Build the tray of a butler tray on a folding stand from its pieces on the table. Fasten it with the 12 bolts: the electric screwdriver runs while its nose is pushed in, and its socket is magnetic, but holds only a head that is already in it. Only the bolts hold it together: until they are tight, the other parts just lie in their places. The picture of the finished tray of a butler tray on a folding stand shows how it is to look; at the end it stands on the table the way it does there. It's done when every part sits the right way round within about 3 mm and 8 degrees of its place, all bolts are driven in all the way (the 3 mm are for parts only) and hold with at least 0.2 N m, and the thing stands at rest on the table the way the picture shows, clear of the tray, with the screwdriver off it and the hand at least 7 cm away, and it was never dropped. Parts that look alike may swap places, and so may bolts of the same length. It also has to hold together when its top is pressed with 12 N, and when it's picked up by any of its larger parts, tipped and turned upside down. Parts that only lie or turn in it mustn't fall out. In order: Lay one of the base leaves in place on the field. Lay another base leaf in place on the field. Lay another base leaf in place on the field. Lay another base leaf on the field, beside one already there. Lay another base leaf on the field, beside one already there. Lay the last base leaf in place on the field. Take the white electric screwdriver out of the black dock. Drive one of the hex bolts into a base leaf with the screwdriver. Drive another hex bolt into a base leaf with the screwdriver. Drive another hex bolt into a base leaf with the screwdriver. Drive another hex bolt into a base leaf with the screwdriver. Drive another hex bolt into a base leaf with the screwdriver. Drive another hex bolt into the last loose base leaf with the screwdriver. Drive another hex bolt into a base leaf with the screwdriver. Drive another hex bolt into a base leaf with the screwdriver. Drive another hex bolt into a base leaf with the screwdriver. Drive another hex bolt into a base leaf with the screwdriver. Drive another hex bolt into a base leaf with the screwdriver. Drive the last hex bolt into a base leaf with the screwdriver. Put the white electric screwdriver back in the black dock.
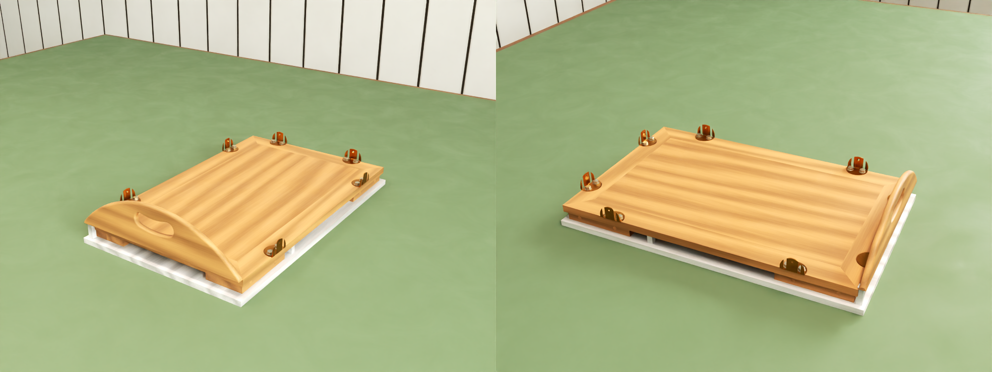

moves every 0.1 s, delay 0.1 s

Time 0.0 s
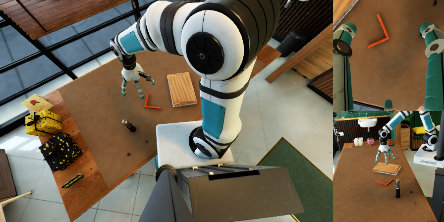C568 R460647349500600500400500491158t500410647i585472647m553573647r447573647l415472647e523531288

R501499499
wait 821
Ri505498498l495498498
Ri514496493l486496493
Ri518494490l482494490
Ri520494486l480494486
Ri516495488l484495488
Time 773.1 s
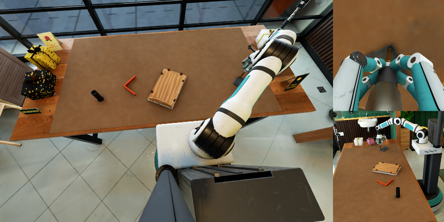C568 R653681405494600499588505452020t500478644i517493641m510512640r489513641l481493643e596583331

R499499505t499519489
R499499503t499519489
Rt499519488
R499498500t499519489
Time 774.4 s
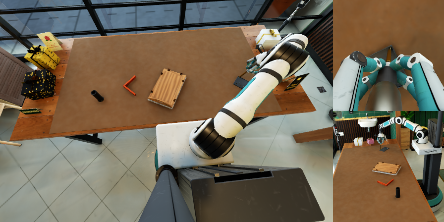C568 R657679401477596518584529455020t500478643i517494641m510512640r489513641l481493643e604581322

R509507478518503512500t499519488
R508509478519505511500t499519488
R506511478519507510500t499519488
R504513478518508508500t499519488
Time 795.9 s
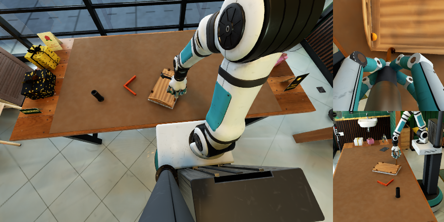C568 R517675351496600496597505525020t500478643i517494641m509512640r490513641l481493643e537530295

R500501499t498518489
Rt498518489
R501499499t498518489
Rt498518489
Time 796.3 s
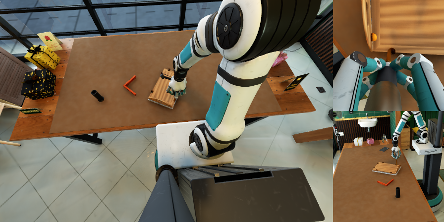C568 R517675351496600496597505525020t500479643i517494641m509512640r489513641l481493643e536530296

Rt498518489
Rt498518489
Rt498518489
Rt498518489
Rt498518489
Rt498518489
Rt498518489
Rt498518489
Rt498518489
Rt498518489
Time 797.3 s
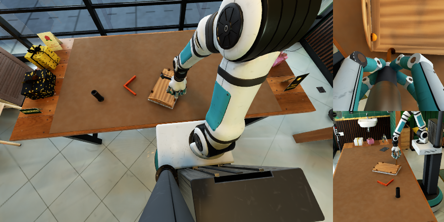C568 R517675351496600496597505525020t500479643i517494641m509512640r489513641l481493643e537530296

Rt498518489
R502499499t498518489
Rt498518489
R502501499t498518489
R501501500t498518489
R501500499t498518489
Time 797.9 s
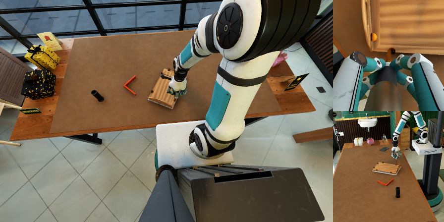C568 R518676351496600496597505525020t500479643i517494641m509512640r489513641l481493642e537531296

Rt498518489
Rt498518489
Rt498518489
Rt498518489
Rt498518489l526505482
Rt498518489
Rt498518489
Rt498518489
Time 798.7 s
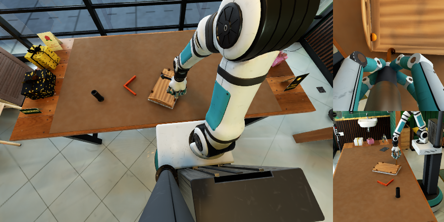C568 R518676351496600496597505525020t500479643i517494641m509512640r489513641l481493642e537531296

Rt498518489
Rt498518489m489482485
Rt498518489
Rt498518489
Rt498518489
Rt498518489
Rt498518489
Rt498518489
Rt498518489
Rt498518489
Rt498518489
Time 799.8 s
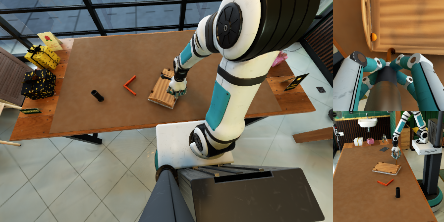C568 R518676351496600496597505525020t500479643i517494641m510512640r490513641l481493642e537531296

Rt498518489
Rt498518489
Rt498518489
R501502499t498518489
R501505499t498518489
R500506499t498518489
Rt498518489
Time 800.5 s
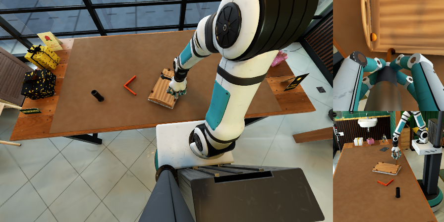C568 R517677352496600496597505525020t500479643i517494641m510512640r490513641l481494642e536531297

Rt498518489
R501503499t498518489m488483485
R501504499t498518489
Rt498518489
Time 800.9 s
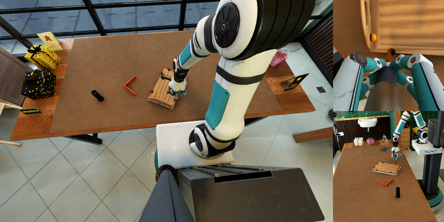C568 R517677352496600496597505525020t500479643i517494641m509512640r490513641l481494642e536531298

Rt498518489
Rt498518489
Rt498518489
Rt498518489
